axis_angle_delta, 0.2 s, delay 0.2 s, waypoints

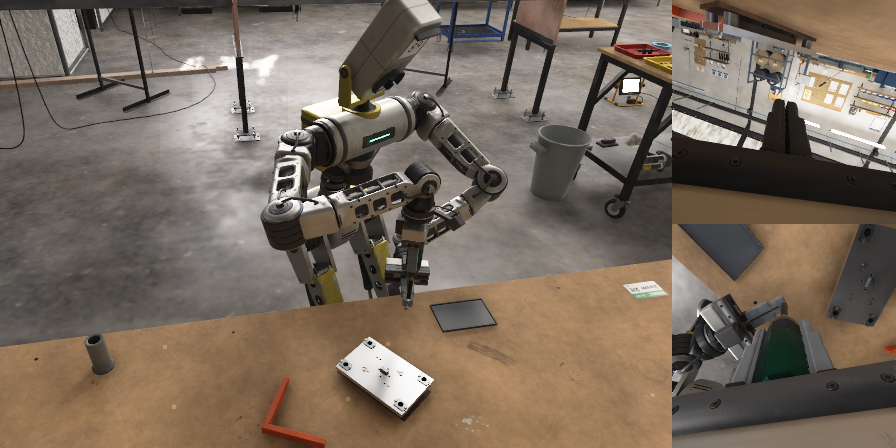R 399 -160 221, 3 2 -100, 53 -85 0, 35. L 393 -153 91, 70 -71 -12, 71 70 0, 2. Base. Camera 944 -883 925, -62 55 -57, 65 76 2

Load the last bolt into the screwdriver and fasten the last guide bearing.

right position: 0.0 0.0 -0.8; rotation: -0.32 0.91 0.26 0.5; gripper: 2.5
left position: 0.0 0.1 -0.1; gripper: 0.0
base: 0.0 0.0 -0.1
